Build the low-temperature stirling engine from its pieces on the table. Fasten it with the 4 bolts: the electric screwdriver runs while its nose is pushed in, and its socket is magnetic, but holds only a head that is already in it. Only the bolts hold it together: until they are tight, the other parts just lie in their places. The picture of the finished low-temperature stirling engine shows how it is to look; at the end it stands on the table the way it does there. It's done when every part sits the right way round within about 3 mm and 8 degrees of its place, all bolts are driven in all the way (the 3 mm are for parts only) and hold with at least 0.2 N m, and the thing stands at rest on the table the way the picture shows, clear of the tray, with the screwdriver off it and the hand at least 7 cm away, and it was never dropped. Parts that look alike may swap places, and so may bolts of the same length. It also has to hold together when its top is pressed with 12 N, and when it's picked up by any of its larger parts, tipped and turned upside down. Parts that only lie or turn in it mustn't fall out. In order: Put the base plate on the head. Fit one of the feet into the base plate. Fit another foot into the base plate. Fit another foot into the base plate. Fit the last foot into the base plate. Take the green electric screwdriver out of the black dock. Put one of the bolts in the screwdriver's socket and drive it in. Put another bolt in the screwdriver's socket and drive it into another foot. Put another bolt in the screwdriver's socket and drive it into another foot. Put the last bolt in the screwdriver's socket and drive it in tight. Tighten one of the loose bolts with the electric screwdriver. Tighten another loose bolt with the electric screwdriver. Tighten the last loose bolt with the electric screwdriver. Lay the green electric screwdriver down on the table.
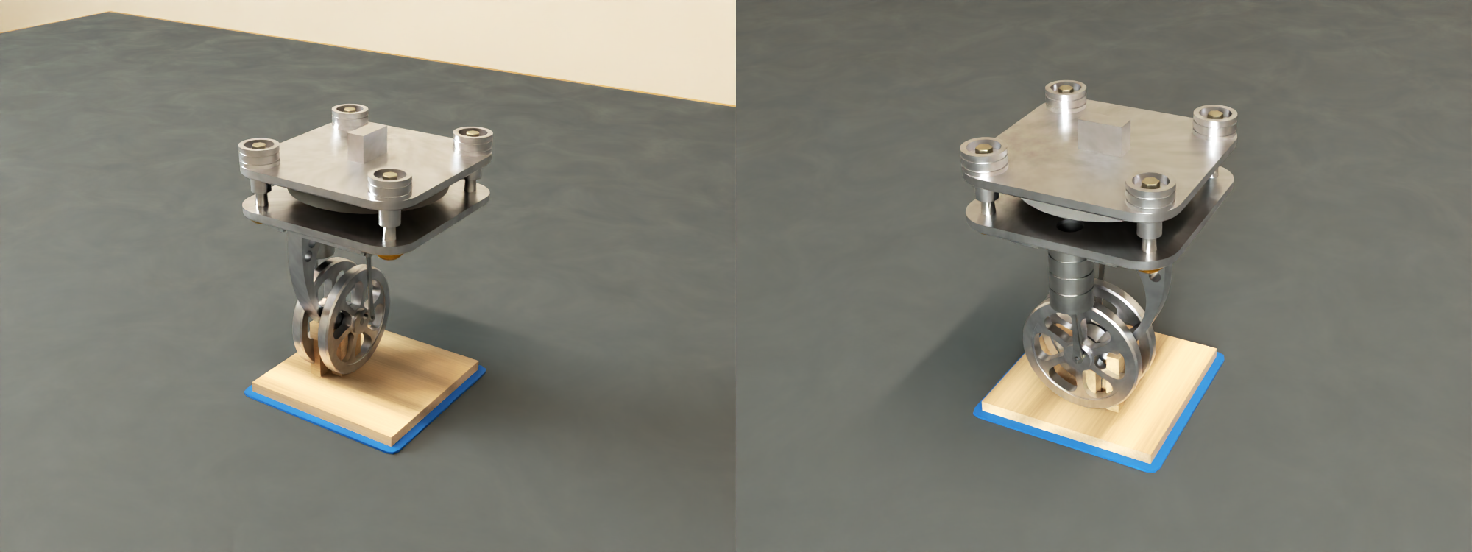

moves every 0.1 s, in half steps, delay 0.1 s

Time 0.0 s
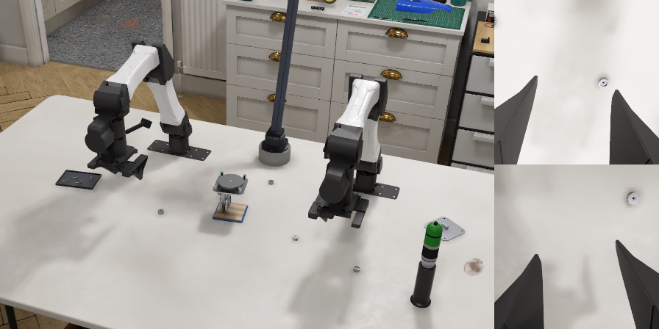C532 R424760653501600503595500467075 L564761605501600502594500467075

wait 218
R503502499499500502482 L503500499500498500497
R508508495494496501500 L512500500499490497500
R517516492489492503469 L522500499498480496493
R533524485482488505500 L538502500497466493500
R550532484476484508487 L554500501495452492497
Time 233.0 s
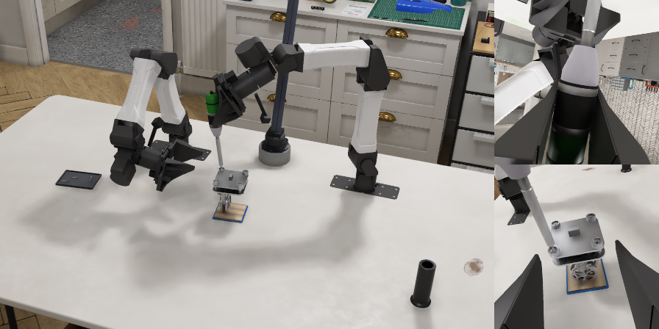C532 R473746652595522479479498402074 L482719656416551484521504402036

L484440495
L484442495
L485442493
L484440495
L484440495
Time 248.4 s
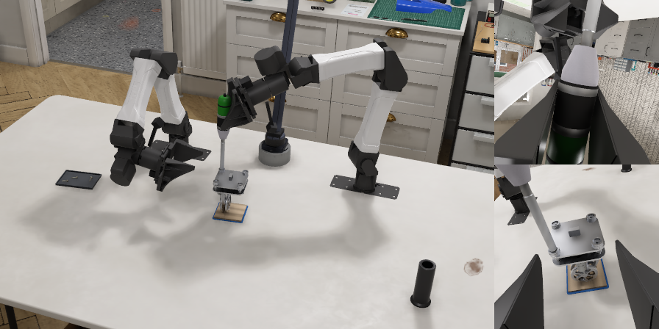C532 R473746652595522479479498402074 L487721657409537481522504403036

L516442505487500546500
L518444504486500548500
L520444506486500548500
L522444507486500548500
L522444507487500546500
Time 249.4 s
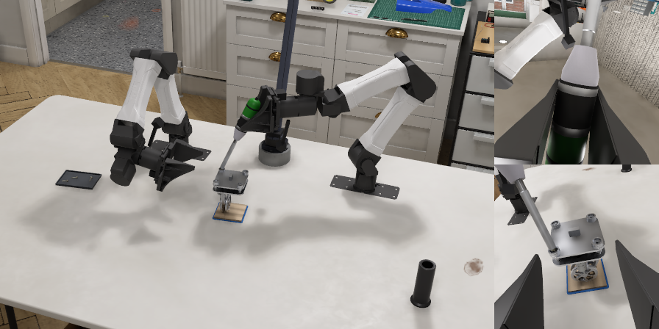C532 R473746652595522479479498402074 L499723660402498479521503402036

L509408501489500536500
L507410504489500533500
L508416503
L509424501492500528500
hold
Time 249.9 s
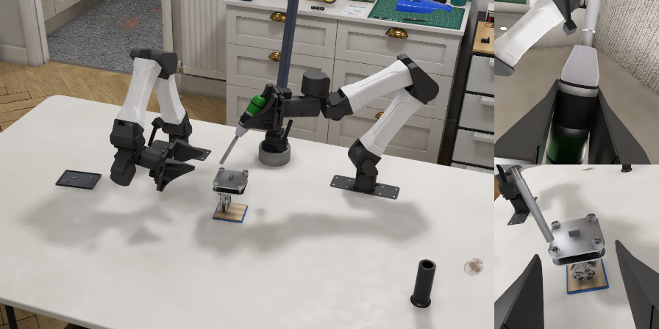C532 R473746652595522479479498402074 L501720661403491479521502402036

hold
hold
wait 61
R497504501498500503497
R487510501496500510500
R473520502493500519497
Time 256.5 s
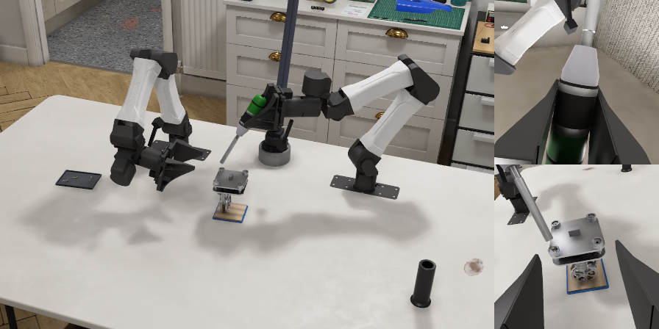C532 R473746652595523479479498402071 L501720661403491479521503402036

R452530501488502530500
R433540501486502541497
R415550504486502548500
R401552507488502554497
R395550512491502556500
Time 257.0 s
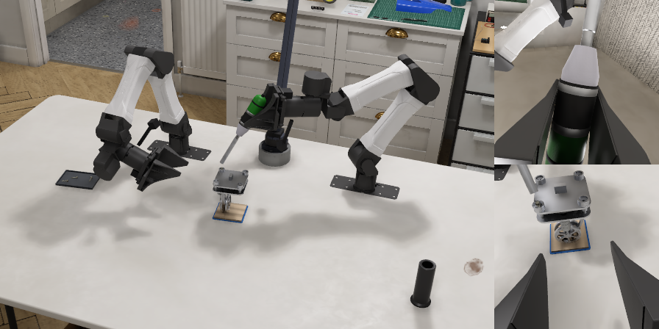C532 R461754653586545476481485403065 L501720661403491479521503402036

R392546518495502553497
R390544521497504550500
R388538524501504548497
R388534532504504547500
R388528536505504545497
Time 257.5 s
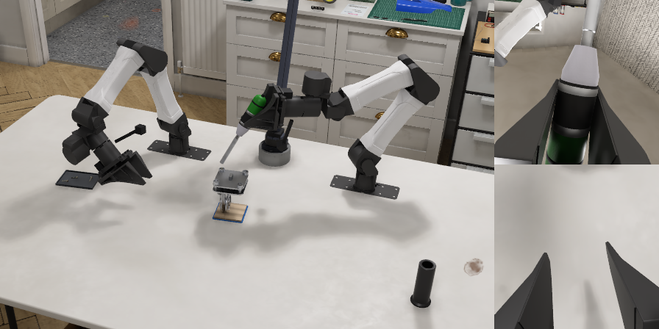C532 R435766657559576473488475404057 L501720661403491479521503402036

R389526541508504543500
R392522544511504540497
R391520545513504536500
R391522545516504531497
R392524544518504528500
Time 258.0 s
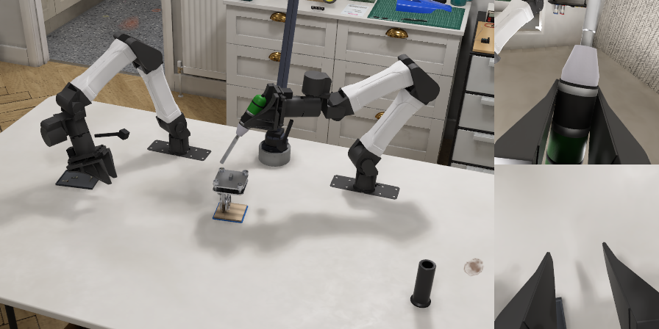C532 R408773667527594478493479402051 L501720661403491479521503402036

R392526544520504524497
R391526545521504520500
R399524545520504517497
R411522544518504516500
R429518538516504512497
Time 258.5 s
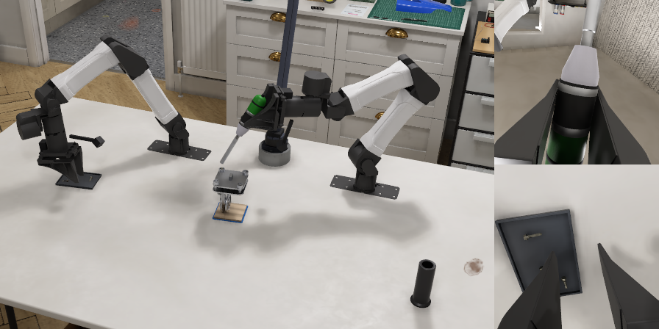C532 R382778678508599494493494400042 L501720661403491479521503402036

R449514529512502507500
R467510519507500504497
R485506509503500502500
R495502504502500501497
hold
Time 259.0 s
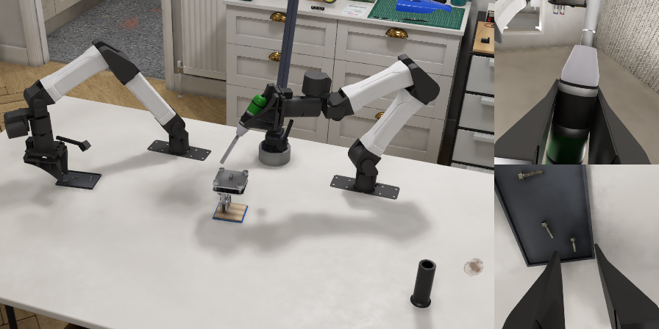C532 R371781684501600502491502400036 L501720661403491479521503402036

R498502503501502498497
hold
R499502502500500500497
hold
R499502502500500500497
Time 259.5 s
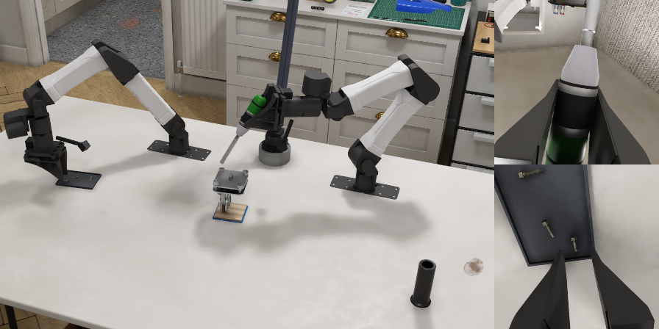C532 R371781684501600502491502400027 L501720661403491479521503402036

hold
R499500502500500500497
hold
R499500502500500500497
hold
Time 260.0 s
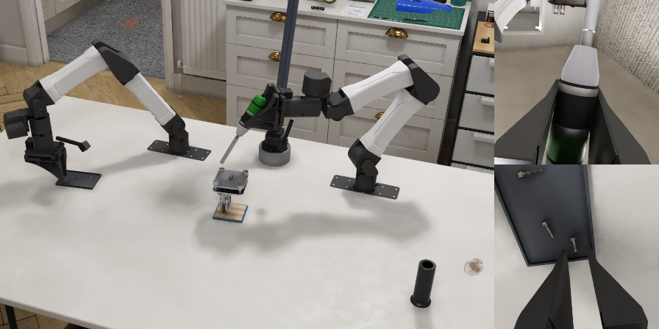C532 R371781684501600502491502400021 L501720661403491479521503402036

R499500502500500500497
hold
hold
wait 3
R499500502500500500503
hold
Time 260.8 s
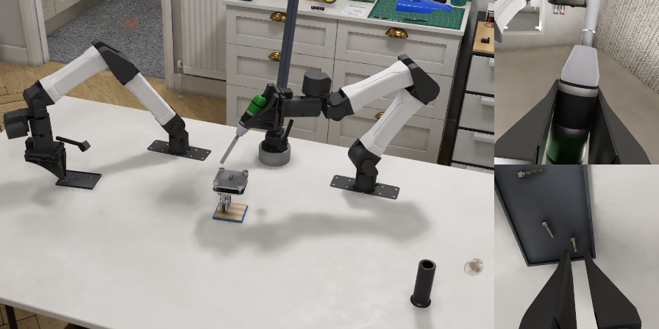C532 R371781684501600502491502400016 L501720661403491479521503402036

R499502502500502500497
R498506503
R498512503502502501500
R500514504503502499500
R500516504501504498500
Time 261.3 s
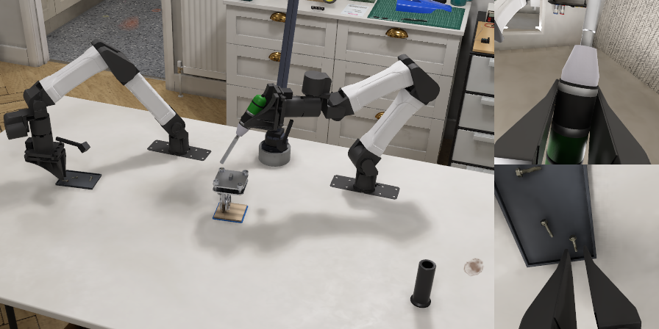C532 R370782685500600502490502401014 L501720661403491479521503402036

R502516501
R502516501500502500503
R502512501
R502510501501500498497
hold
